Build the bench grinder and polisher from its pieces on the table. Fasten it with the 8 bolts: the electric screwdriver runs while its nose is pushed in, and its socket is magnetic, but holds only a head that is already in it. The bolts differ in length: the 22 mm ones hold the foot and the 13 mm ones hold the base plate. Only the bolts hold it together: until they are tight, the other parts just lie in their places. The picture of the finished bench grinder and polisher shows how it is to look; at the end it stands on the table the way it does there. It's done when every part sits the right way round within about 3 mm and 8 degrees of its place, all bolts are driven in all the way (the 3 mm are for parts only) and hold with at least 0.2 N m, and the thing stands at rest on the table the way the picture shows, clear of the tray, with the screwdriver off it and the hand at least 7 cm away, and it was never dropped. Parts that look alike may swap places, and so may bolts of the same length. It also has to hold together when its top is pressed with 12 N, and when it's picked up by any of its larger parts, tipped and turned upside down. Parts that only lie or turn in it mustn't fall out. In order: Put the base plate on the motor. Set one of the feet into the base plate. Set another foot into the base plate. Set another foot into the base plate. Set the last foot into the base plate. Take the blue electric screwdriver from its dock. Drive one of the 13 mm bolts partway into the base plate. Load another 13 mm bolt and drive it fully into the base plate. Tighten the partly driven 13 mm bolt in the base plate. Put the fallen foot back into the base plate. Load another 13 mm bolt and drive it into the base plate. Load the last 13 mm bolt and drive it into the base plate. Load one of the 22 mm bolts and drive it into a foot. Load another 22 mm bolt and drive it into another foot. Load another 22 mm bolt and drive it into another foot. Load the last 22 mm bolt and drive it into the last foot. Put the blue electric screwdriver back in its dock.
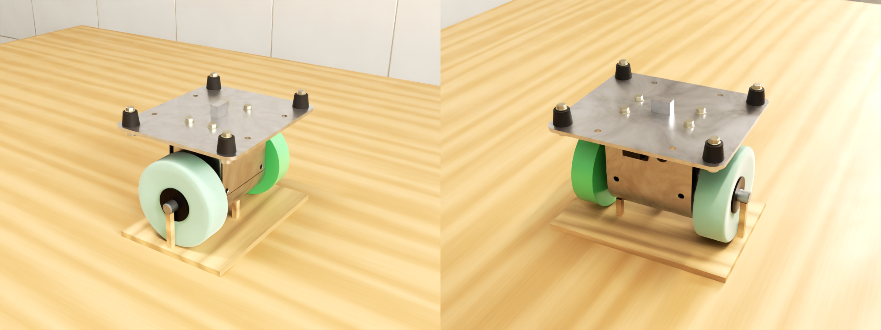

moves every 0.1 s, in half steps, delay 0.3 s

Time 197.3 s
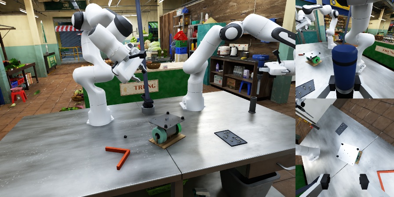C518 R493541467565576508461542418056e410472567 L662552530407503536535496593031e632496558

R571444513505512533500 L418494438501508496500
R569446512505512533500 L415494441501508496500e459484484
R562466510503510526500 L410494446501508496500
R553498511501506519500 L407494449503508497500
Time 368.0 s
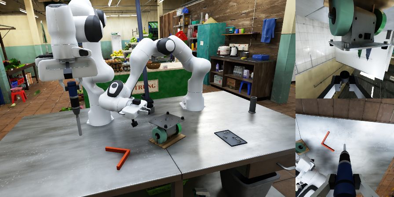C518 R426544422500600500406500466031e413471540 L497593480594510466534502594014e519516561

L502526499499500498500
L501512498
hold
hold
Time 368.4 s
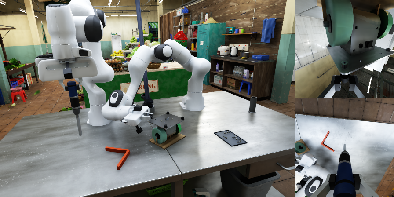C518 R426544422500600500406500466031e413471540 L499600480594499466534501594014e515525560

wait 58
L500502500
L498506501
L498508501
L500506500
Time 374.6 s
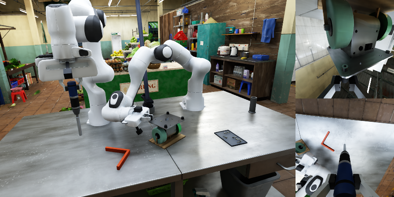C518 R426544422500600500406500466031e413471540 L500601479594499466534502594014e515526560

hold
L502504501
L500504500
hold
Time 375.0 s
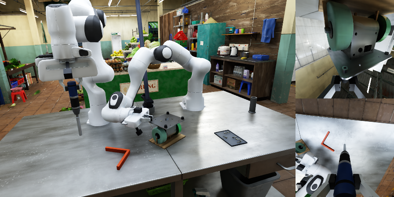C518 R426544422500600500406500466031e413471540 L499602479594499466534502594014e514527559

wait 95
L500502500
hold
L500502500500500500514
L500500500500500500512
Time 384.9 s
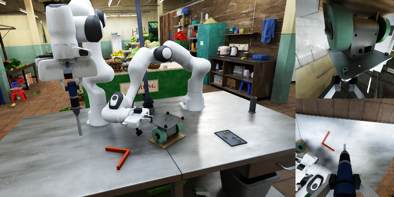C518 R426544422500600500406500466031e413471540 L499603479594499466534502594014e514528559

hold
hold
L500494500
L498486501
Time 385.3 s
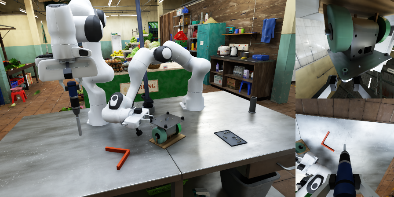C518 R426544422500600500406500466031e413471540 L499603479594499466534502594027e514528559

L496468501
L491448502498500501500
L497432495492500506500
L508428486485500514500
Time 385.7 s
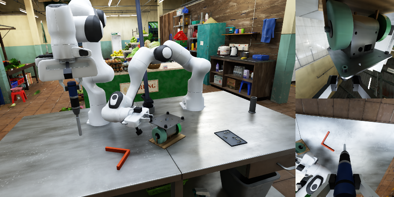C518 R426544422500600500406500466031e413471540 L499601480594499466534501594026e515527560

L522436475479500521500
L530454469476498524500
L536472465474496526488
L539480461474496526500
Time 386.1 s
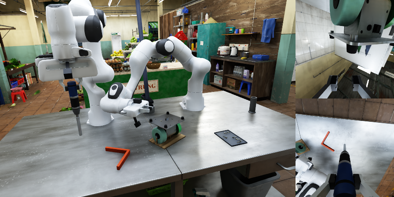C518 R426544422500600500406500466031e413471540 L500587478594503466534511593026e518518561

L540482462474496526500
L540486464474496526500e525468499
L542486464474494526500
L539486466476492526500
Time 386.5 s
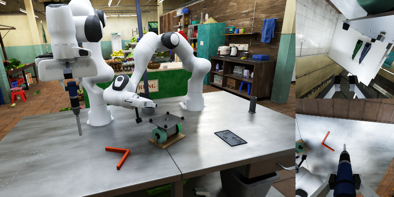C518 R426544422500600500406500466031e413471540 L507581470593513466527535589014e524508560

L542486464475492528500
L541490466475492528500
L543492469476490526500
L543492469476490524500
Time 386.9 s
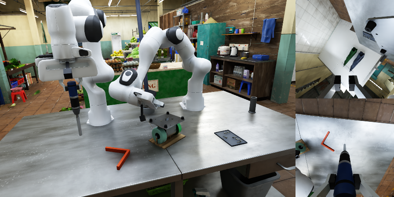C518 R426544422500600500406500466031e413471540 L516578462591525467514556581014e530502559

L545492469476488524500
L546492472476488526500
L547492474476488526500
L547492476476486526500
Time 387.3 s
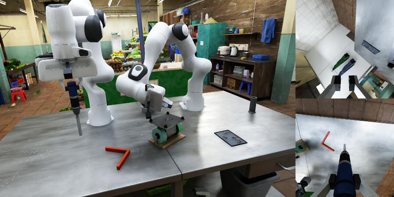C518 R426544422500600500406500466031e413471540 L525576455588536468496572569014e536497558

L546496478478484525500
L550496479478484525500
L550498479478484525500
L551498482478484525500
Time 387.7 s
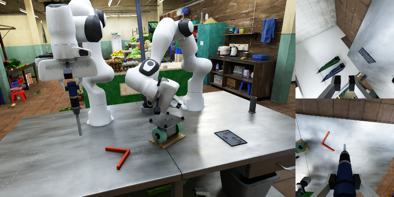C518 R426544422500600500406500466031e413471540 L535575450583546469475581553014e543492557

L553498484478482525500
L553498484481480523500
L552500486481480523500
L552504493481480523500
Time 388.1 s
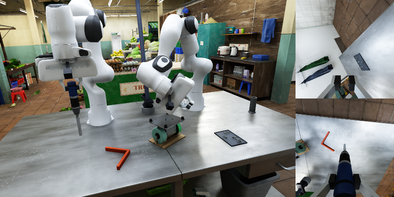C518 R426544422500600500406500466031e413471540 L546574446578556471454582535014e549489557

L551506496481478523500
L548510500482478524500
L545510503482478524500
L544512507483476522500
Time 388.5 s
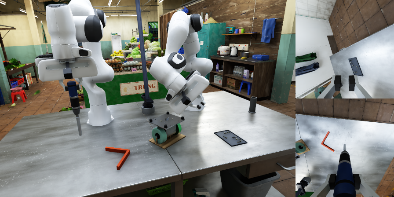C518 R426544422500600500406500466031e413471540 L557575444571565474436576514014e555485557

L541516510483476522500
L540518512483476522500
L539518516485474523500
L537520517486474521500
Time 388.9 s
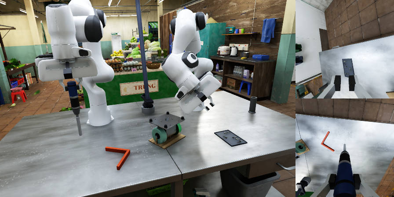C518 R426544422500600500406500466031e413471540 L567577444564573476424564492014e561483557

L534520520487474521500
L535522523487472521500
L534524525487472521500
L534526527487472521500
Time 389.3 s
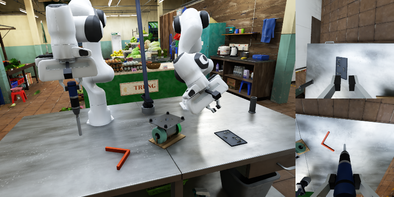C518 R426544422500600500406500466031e413471540 L575582448556580479418549470014e566481559

L533526529490470520500
L533528531492470521500
L530528532492470521500
L530528534492470519500
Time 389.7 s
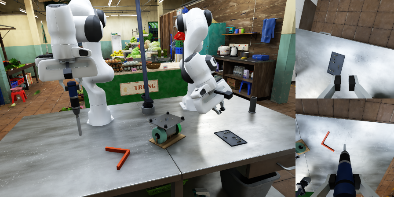C518 R426544422500600500406500466031e413471540 L582587453546587481420532448014e570479561

L525530535492470519500
L527530537492468519500
L527530537494468519500
L526532539497468518500
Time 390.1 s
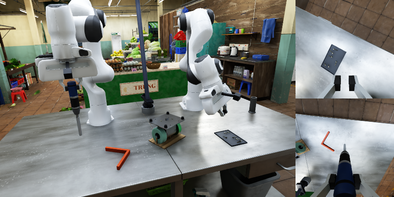C518 R426544422500600500406500466031e413471540 L588593460537592485431517430014e574478562

L526532539497468518500
L522532540497468518500
L524532538497468516500
L524532538499468516500
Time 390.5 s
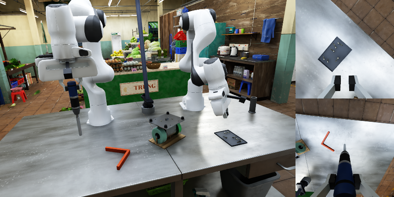C518 R426544422500600500406500466031e413471540 L594600468527596489449505414014e577477563

L524532538499466516500
L524532538499466516500
L526534539502466515500
L527534537504466516500
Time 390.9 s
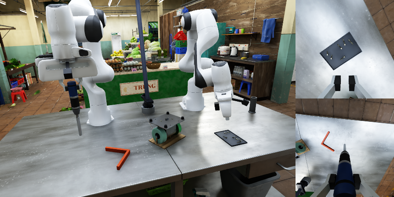C518 R426544422500600500406500466031e413471540 L599606477517598492471498404014e579477562

L527540537504468516500
L525550537502468513500e498518466
L518562530503474509500
L511566520504484507500
